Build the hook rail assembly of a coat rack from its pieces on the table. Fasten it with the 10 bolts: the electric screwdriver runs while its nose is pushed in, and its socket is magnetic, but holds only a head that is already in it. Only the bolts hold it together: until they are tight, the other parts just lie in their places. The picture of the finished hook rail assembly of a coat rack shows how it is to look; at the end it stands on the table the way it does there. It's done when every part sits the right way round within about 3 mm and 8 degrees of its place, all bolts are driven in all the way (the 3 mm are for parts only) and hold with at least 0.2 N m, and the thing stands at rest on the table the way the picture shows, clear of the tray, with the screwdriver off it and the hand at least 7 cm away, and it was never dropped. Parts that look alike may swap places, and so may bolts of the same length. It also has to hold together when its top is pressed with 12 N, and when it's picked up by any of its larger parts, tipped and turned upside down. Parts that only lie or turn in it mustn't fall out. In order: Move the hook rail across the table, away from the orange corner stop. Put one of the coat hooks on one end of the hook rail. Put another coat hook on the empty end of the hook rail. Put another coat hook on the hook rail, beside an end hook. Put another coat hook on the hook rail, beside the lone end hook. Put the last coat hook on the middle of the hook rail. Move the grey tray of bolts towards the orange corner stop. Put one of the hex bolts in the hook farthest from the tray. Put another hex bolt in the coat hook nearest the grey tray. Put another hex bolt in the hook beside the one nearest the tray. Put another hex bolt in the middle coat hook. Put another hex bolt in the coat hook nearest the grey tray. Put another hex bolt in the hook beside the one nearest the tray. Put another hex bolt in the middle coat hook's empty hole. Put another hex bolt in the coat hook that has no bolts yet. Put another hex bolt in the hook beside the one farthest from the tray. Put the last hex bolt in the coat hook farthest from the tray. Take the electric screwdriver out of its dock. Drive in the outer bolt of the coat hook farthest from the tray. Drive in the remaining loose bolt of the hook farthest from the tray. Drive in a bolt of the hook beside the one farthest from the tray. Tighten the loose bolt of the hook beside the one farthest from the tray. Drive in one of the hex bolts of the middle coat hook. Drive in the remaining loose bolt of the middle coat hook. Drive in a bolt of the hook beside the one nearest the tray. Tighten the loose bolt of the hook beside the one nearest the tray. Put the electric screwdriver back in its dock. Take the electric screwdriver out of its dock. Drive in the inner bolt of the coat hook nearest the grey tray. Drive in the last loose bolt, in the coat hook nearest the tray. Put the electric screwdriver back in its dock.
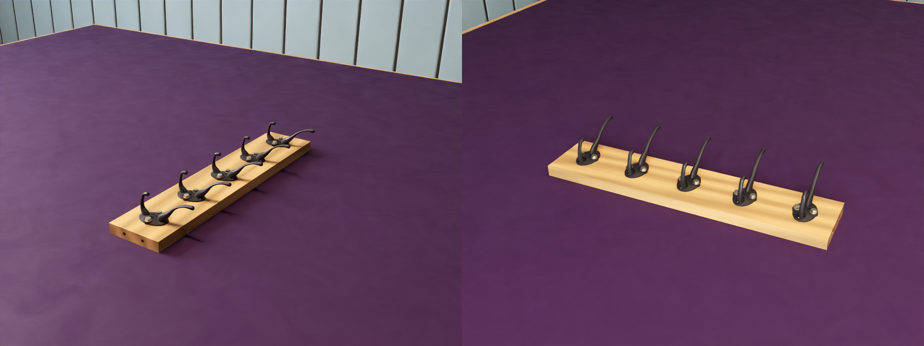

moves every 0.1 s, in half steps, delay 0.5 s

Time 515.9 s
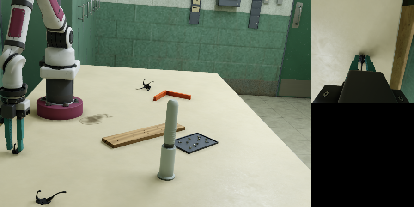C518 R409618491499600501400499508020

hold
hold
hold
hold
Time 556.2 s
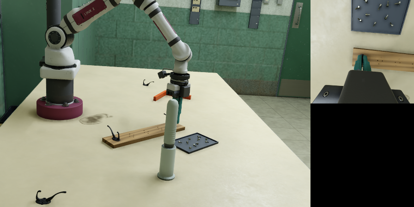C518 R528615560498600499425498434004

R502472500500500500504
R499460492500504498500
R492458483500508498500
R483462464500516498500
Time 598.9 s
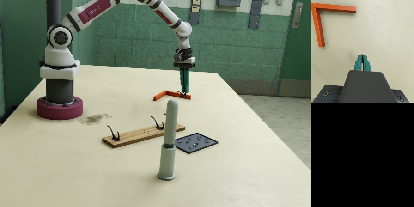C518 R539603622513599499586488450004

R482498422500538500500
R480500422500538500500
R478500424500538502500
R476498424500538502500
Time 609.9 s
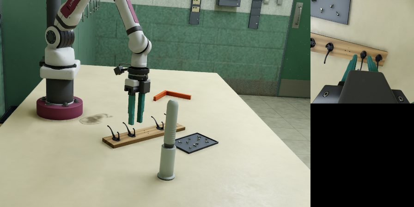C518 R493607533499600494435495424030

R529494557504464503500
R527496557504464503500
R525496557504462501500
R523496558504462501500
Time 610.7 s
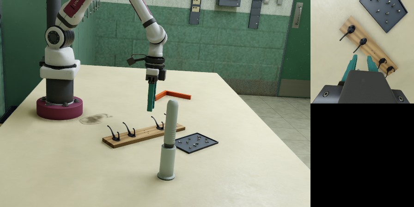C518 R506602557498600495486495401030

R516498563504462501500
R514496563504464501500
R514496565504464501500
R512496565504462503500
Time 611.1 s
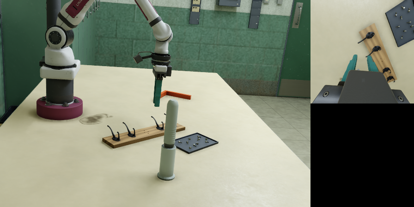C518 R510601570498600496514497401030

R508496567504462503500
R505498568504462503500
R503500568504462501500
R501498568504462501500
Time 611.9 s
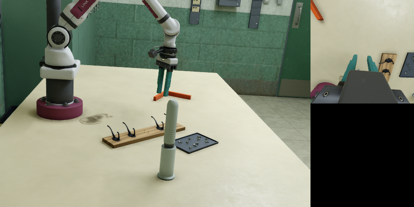C518 R515599598494600497564502423030

R487502570504464503500
R484502568504464503500
R480502567504464503500
R478500565504462503500
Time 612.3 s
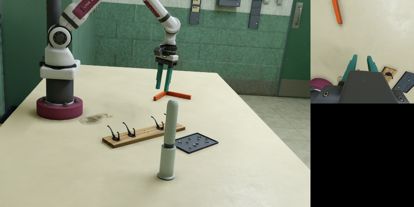C518 R514599611493600497580504441030

R476498567504462503500
R474498568507464505500
R470498566507464505500
R468500567504464503500
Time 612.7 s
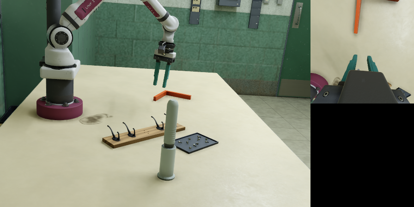C518 R511599625491600498593507465030

R466502567504462503500
R462502565505462505500
R459500562505464505500
R457502560505464505500
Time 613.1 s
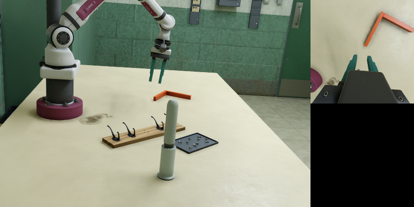C518 R505599641489599497599511495030

R455502562507464505500
R453502560507464505500
R451502557505464505500
R446502553505464505500
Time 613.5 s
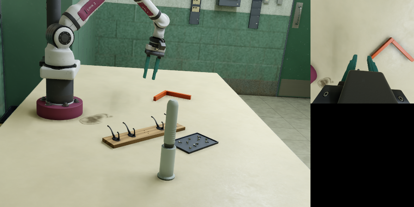C518 R497599655487599496596514523030

R444502551505462507500
R442502552505464507500
R440502552505464505500
R438502550507464505500
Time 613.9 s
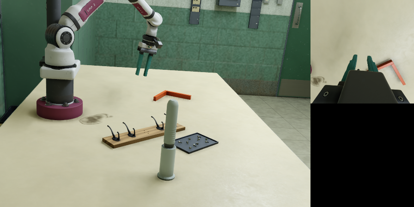C518 R488599667484599495586516548030

R438502548507464507500
R437502544505464507500
R437502540505464507500
R432502539505464507500
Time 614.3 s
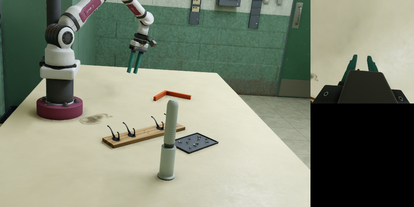C518 R476599678482598493569518570030

R430502539505464507500
R428504537505464507500
R426504534505464507500
R423506530507464507500
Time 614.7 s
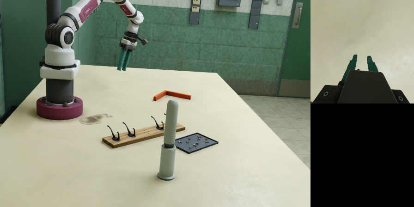C518 R463599687480598491547518586030

R421504528507464509500
R419506526505464509500
R418506524505464507500
R418506522505464507500
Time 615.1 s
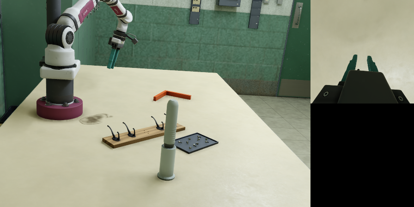C518 R448600695478597487522517596030

R418504520505464509500
R418504518507464509500
R419504514507464509500
R419506512507466509500
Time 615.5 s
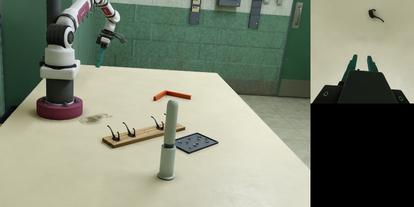C518 R432601701477596485494514599030

R417510512505466509500
R419514512505468509500
R427514511507470509500
R443520509507476507500
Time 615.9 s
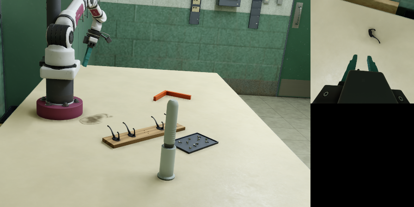C518 R415602705476595482468510594030

R459526507505484505500
R478526505
R492522503500498502500
R498514502
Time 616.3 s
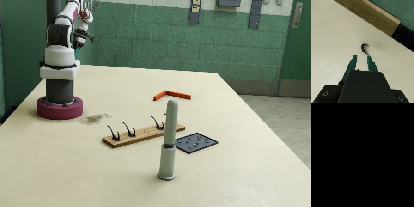C518 R398604707476595479444504583030

hold
hold
hold
hold
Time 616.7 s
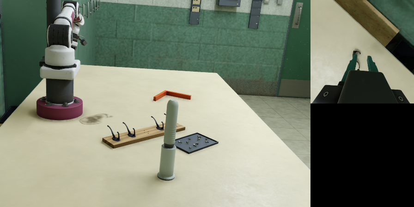C518 R389609708475594478434500575030

hold
hold
hold
hold
hold
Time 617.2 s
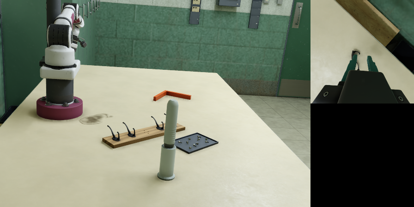C518 R389611708475594478434500575030

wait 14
R500502500
R498512500
R496524502
R496526502
R496520502
R500512500
R502508498
R505502495
R507500491
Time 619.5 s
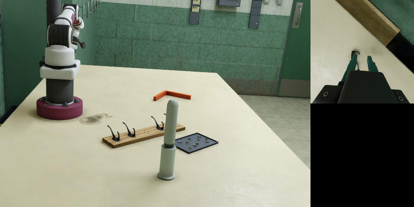C518 R389612708475594478434500575030

R509500491
R509500489
R509500489
R509498489
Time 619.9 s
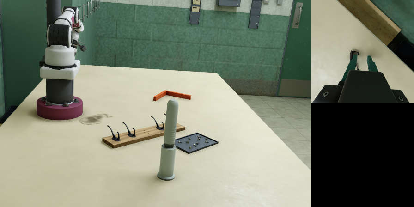C518 R388616709475594478434500575030

R511500489
R511500489
R511502489
R511502491
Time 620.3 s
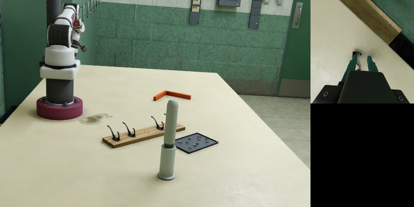C518 R390616706475594478434499575030

R511500491
R509500489
R509500489
R509498491
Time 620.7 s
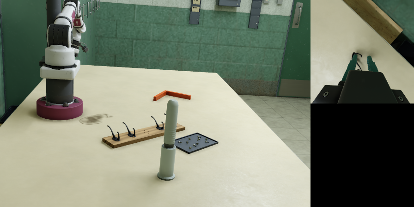C518 R392616704475594479434499575029

R511500491
R509500489
R507500489
R505500491
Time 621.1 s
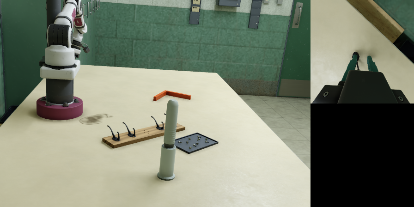C518 R394617702475594479434499575030

R503500496
hold
hold
hold
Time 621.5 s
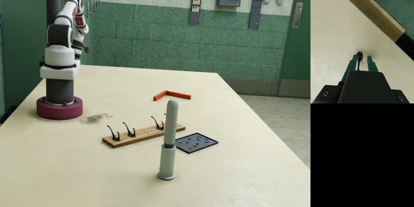C518 R396616700475594479434499575030

hold
hold
hold
hold
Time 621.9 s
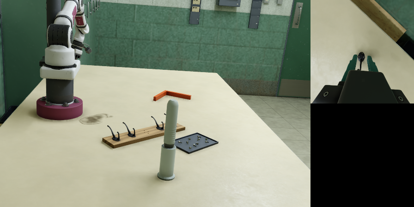C518 R397616699475594478434500575030

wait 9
R500500498502500498500
R498502496509500489500
R495506495518500480500
R495506493521500475500
R495504493523500475500
R495500493521500477500
R495500495518500480500
R498500496510500487500
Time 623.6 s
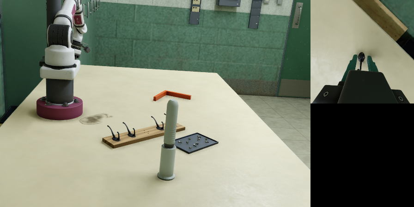C518 R396617698478596481434500575030

hold
hold
hold
hold
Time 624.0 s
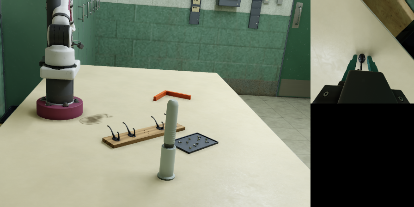C518 R395618697497600498434499575030

R500500500500500500470
hold
hold
hold
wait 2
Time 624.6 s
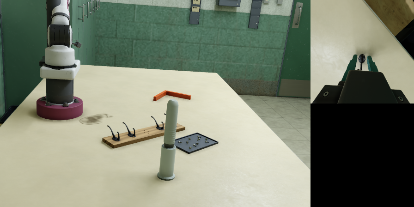C518 R395618696501600501434499575030

hold
hold
hold
hold
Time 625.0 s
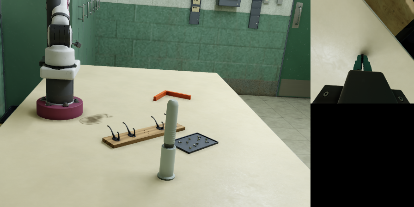C518 R395618696501600502434499575004

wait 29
R500488502
R504472503502502500500
R518462516506508501500
R532460530510518503500
R547464540510528503500
R562468541510534503500
R569472536510536501500
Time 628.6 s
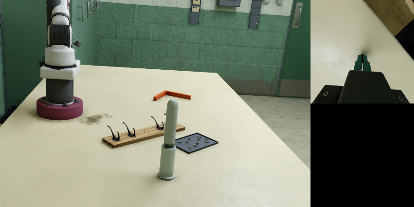C518 R395616696501600502434499575004

R573476533510538501500
R578480525508538501500
R583484516506538501500
R582486510506538501500
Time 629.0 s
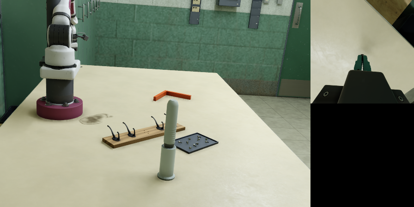C518 R402609703499600508446493584004

R581488506504538501500
R583488500504538501500
R584488497504538501500
R584490494504538501500
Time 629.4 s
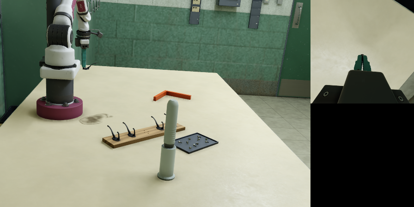C518 R418604709501599515471486595004

R586492491504538501500
R583492488504538500500
R579490484504538500500
R578492480504538501500
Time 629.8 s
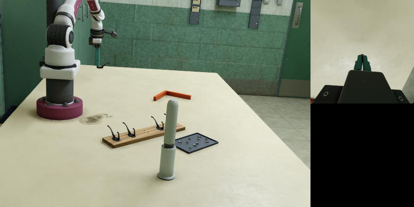C518 R435601710503598518498482598004

R579492474502540502500
R577492472502538502500
R577492470502538502500
R576494466502538502500
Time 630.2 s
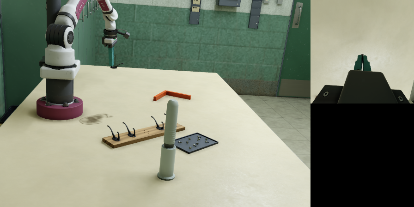C518 R450600709506598519523480595004

R576494462502538502500
R573494459504538501500
R571496455504540501500
R568498451502540502500
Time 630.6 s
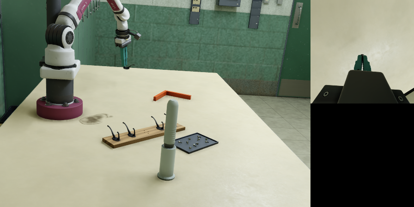C518 R468598704510598520552478583004

R564498450500538504500
R562498446502538504500
R560498444502538502500
R557498442502538502500
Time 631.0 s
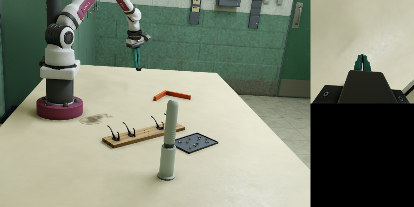C518 R482596697513597520571477567004

R557496442502538502500
R555496441502538502500
R553496437502538502500
R548496435502538504500
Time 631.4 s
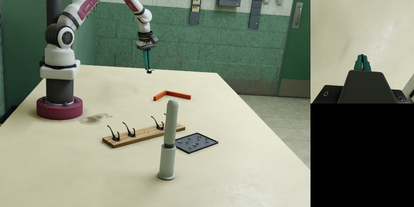C518 R496596687515597518587478544004

R548496433502538504500
R546498432502538502500
R544498430502538502500
R542496430502538502500
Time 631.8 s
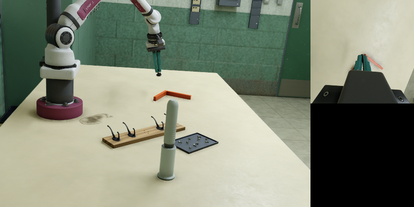C518 R509595675518597516596479517004

R537496429502540502500
R533498427502540502500
R531500428502538502500
R531500426504538501500
